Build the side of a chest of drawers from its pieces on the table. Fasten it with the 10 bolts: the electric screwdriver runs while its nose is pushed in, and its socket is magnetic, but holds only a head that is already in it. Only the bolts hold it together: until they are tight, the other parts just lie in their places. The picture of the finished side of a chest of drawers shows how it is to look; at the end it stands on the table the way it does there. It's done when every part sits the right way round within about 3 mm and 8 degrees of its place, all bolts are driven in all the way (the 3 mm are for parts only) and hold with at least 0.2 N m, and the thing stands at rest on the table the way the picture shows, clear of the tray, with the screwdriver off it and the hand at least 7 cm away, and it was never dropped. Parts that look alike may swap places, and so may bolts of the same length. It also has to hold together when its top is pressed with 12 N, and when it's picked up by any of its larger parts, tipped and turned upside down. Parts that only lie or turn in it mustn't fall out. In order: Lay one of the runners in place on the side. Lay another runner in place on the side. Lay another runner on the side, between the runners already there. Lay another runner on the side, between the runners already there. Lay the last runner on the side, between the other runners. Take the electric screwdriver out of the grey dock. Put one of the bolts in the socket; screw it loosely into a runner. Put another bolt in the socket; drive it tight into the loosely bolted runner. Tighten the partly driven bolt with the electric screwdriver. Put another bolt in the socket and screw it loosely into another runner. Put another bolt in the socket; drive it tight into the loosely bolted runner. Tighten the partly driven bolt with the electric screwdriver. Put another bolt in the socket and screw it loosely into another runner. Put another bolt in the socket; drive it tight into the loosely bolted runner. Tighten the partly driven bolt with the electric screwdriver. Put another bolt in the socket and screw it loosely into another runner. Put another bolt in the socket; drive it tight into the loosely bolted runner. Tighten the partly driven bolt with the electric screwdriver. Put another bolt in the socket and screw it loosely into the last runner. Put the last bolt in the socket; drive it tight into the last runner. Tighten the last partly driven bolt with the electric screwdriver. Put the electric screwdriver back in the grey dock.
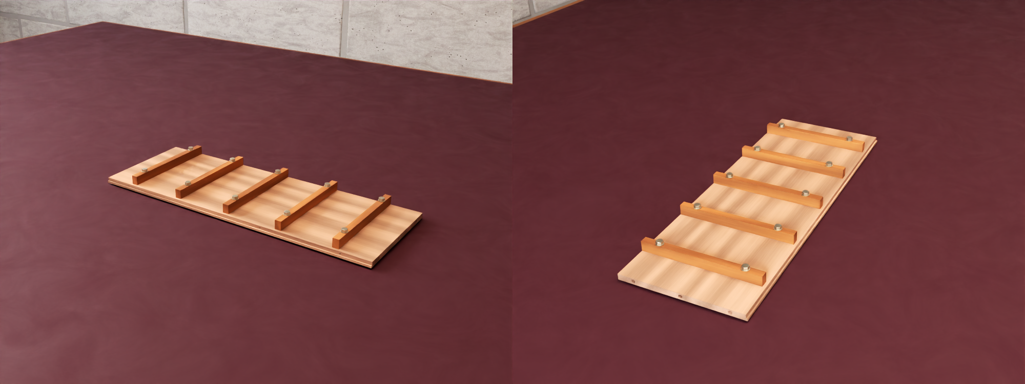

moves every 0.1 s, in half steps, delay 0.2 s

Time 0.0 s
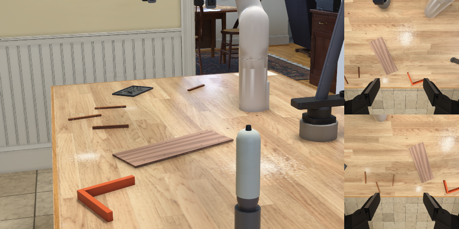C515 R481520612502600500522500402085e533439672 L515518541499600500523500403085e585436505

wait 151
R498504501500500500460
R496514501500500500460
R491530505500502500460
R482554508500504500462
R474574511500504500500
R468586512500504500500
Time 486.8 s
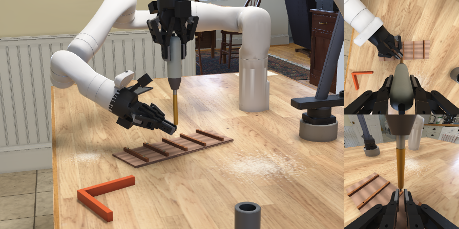C515 R493596566586543473470500405010e458527650 L496548565500600500584500555036e555445517

R486512502506500517500
R494518502508500525500
R502520499509500527500
R499520498509500527500
R498520501507500521500 L502500499
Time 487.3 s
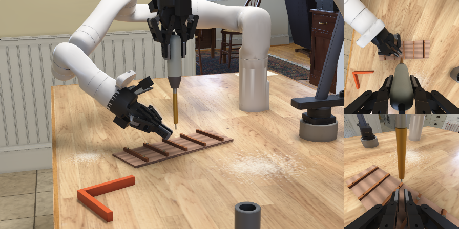C515 R491600567579556475470500404010e459521650 L496547565500600499584500555036e555445517

R500522500504500513500 L506504500
R500520500 L515510499
R500514500 L523518499
R499510503 L521524500
R500508500 L511528501
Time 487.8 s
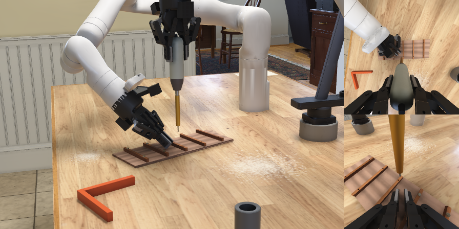C515 R490605567571567478470500405010e461513648 L497548565500600499584500555036e556444517

R500508500 L501526502
R501510502 L498524501
L500516500
L500510500
L498504501
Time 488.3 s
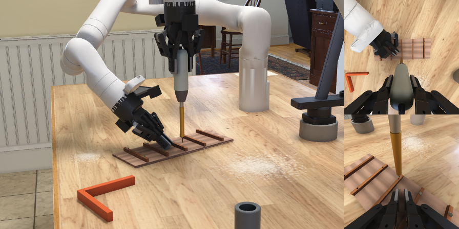C515 R490606567571567478470500405010e461514648 L500556565500600499584500555036e555445518

hold
hold
hold
hold
hold
hold
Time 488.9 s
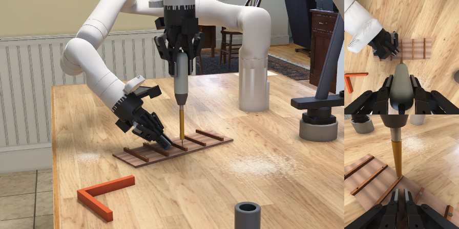C515 R490606567571566478470500405010e461514648 L500558565500600499584500555036e554445518

hold
hold
hold
hold
hold
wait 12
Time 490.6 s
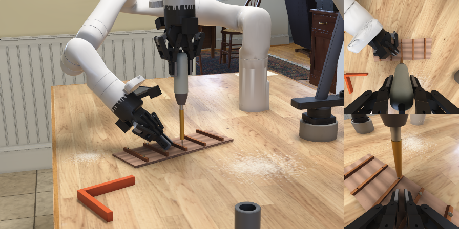C515 R490606567571566478470500405010e461514648 L500558565500600499584500555036e555445518

hold
hold
hold
hold
hold
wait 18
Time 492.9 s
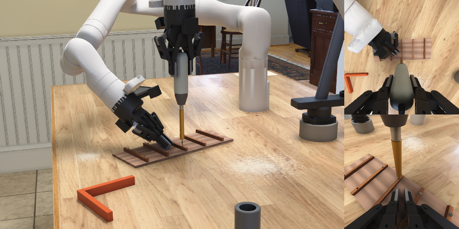C515 R490606567571566478470500405010e461514648 L500558565500600499584500555036e555445518

hold
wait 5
L503498501
hold
hold
L501498502
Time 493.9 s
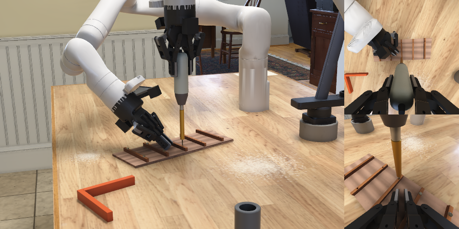C515 R490606567571566478470500405010e461514648 L500558565500600499584500555036e555445518

L501500502
L500502500
hold
L500502500
L500502500
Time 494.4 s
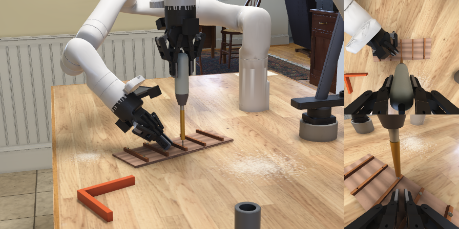C515 R490606567571566478470500405010e461514648 L500558566500600499584500555036e555445518

L500502500
hold
hold
L500498500
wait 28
L500502500
L500504500
L502506499
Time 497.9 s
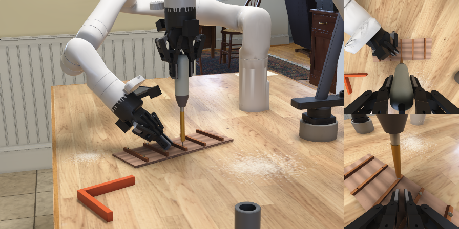C515 R490606567571566478470500405010e461514648 L500559566500600499584500555036e554445518

L502504499
L502502499
L502500499
L501500502
hold
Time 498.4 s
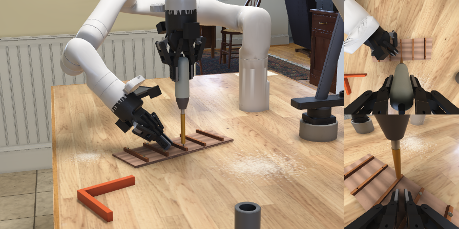C515 R490606567571566478470500405010e461514648 L501560565500600499584500555036e554446519

L498500501
L497500499
L499500496
L501500496
L504500499
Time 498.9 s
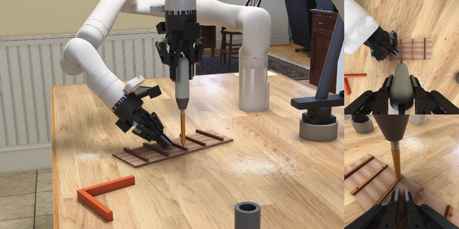C515 R490606567571566478470500405010e461514648 L501561566500600499584500555036e554446519

hold
L501498504
L499498504
L496500501
hold
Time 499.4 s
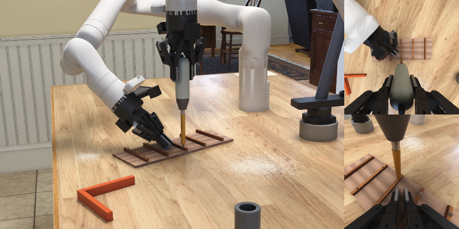C515 R490606567571566478470500405010e461514648 L501561565500600499584501555036e554445519

L499500498
hold
L502498499
hold
hold
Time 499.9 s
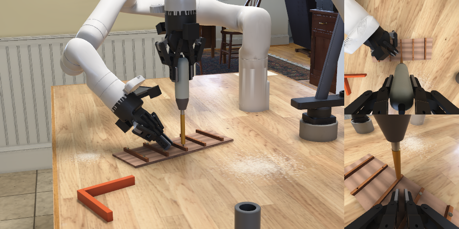C515 R490606567571566478470500405010e461514648 L500561565500600499584500555036e554446519

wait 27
L500500500
L502502499
L504506499
L504508499
L503510497
L503510497
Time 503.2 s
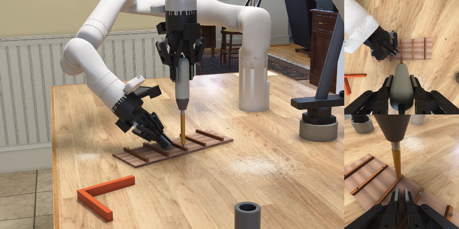C515 R490606567571566478470500405010e461514648 L501561565500600499584501555036e554445519

hold
hold
L502508499
hold
hold
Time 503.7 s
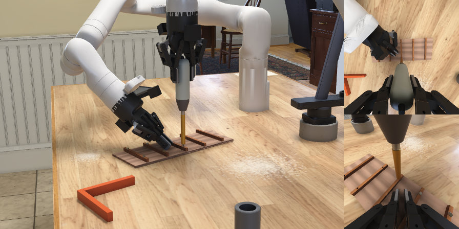C515 R490606567571566478470500405010e461514648 L501561565499600500584501555036e554445518

hold
hold
hold
hold
hold
